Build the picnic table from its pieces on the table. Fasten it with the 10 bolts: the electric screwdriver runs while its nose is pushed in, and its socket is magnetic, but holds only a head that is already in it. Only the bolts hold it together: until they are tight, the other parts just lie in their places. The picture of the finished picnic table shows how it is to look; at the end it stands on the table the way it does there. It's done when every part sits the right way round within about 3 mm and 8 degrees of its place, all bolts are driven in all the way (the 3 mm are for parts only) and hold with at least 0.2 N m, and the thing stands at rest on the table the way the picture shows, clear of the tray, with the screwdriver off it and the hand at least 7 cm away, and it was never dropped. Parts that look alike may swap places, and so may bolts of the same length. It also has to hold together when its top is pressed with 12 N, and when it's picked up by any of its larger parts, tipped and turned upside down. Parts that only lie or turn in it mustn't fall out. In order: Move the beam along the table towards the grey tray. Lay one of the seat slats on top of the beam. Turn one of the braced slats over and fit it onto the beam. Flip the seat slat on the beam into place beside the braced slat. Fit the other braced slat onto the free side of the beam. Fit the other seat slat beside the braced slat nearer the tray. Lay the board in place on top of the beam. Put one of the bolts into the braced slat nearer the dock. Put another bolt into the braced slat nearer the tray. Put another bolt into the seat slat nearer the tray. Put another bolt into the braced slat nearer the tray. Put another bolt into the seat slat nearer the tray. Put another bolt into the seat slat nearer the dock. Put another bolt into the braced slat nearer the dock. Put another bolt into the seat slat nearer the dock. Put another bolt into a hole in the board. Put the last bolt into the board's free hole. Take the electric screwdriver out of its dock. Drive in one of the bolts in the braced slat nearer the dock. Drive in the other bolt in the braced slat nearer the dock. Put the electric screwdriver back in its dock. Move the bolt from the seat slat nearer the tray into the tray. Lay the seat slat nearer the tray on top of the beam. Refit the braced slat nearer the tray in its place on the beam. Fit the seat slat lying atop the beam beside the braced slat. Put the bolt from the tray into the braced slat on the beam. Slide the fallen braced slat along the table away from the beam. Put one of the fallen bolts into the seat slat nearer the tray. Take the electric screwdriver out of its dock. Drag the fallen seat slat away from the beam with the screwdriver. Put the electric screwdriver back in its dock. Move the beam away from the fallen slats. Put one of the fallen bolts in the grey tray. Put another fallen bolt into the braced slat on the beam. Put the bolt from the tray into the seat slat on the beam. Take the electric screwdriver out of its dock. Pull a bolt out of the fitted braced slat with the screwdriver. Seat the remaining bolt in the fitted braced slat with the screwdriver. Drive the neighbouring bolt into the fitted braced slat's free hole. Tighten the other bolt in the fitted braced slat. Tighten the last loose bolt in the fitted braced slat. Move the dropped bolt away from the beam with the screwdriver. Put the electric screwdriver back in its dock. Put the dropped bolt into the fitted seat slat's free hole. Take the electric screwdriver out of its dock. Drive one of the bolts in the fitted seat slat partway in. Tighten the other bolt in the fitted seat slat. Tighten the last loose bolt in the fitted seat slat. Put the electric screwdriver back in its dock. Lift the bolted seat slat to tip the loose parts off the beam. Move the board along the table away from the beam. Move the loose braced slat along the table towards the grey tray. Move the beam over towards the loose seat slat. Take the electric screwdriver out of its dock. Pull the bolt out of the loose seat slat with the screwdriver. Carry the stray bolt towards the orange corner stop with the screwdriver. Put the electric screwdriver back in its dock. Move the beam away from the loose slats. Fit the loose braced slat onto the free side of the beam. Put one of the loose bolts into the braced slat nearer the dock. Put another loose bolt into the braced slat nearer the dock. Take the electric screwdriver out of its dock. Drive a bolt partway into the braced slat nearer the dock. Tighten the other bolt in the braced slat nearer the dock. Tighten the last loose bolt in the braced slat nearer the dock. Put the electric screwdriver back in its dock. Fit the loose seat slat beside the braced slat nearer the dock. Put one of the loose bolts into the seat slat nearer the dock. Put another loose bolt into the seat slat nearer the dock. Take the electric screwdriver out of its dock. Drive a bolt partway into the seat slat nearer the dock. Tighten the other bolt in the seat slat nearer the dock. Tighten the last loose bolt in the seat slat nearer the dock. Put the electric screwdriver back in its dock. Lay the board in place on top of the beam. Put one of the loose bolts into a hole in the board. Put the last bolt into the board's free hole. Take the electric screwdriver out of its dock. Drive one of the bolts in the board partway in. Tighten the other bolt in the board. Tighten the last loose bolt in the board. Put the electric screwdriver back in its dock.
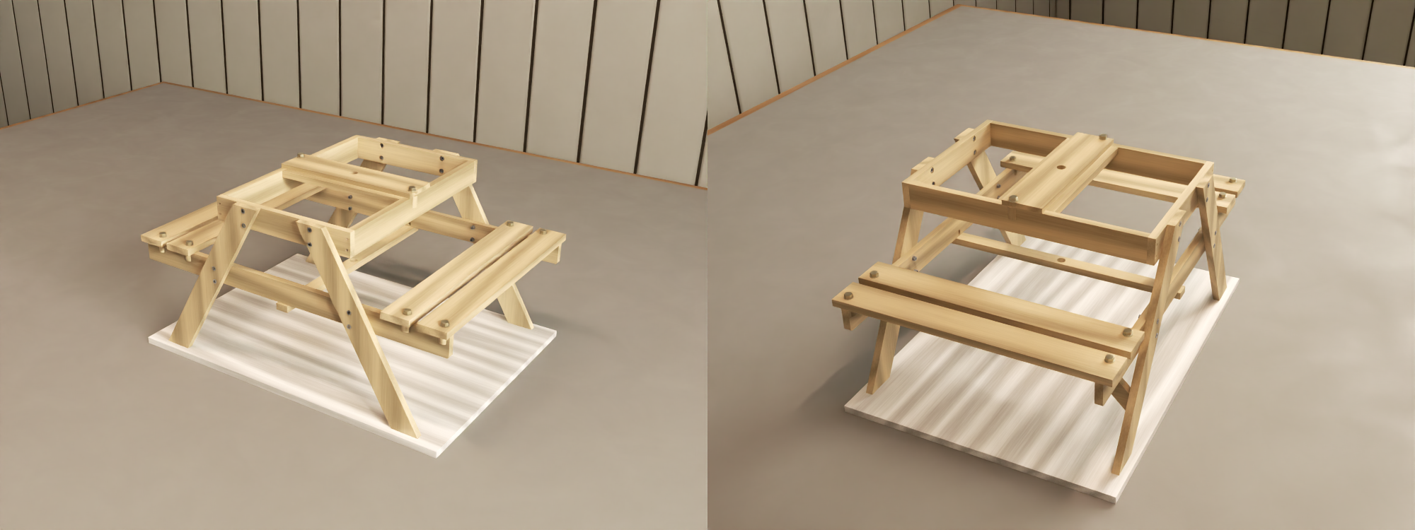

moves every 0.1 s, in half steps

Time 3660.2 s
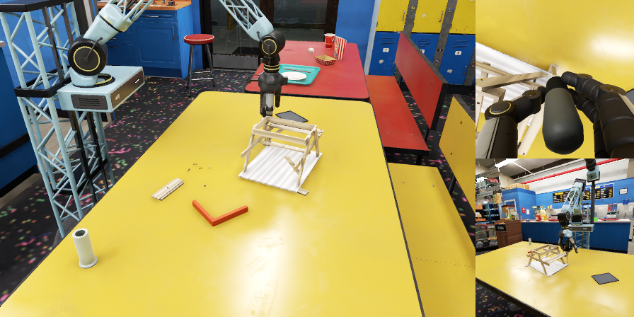C530 R530641603500600505504495600023t500478675i530519677m500525678r470595676e446497625

R503494506500426500500
R501494507500426500500e502496476
R498496508500428500500
R496498507500438500500
R499496502502490501500
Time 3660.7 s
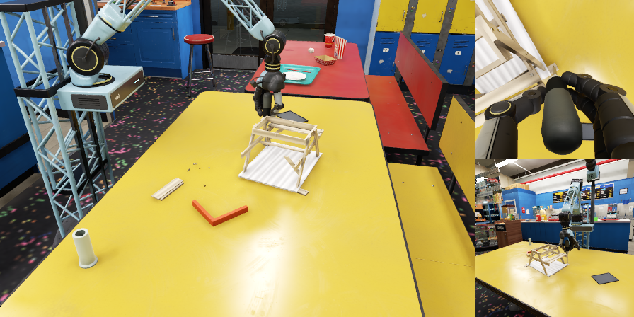C530 R530641605497600504446495584024t500478675i530519677m500525678r470595676e446496617

R500496496502548501500
R499496493500576500500e498502533
R498496492500580500500
R498496492500578500500
R498496490499578502500m500481493
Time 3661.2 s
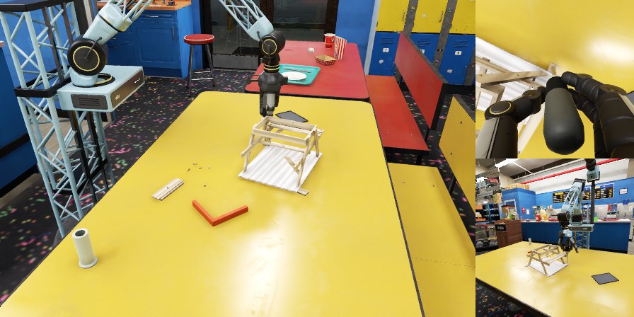C530 R530641603500600506505494600024t500478675i530519677m500525678r470595676e446497623

R496496491499578502500e495506538
R494496494500578500500
R492496494500578500500
R492494494500578500500
R493496496500578500500e497508544
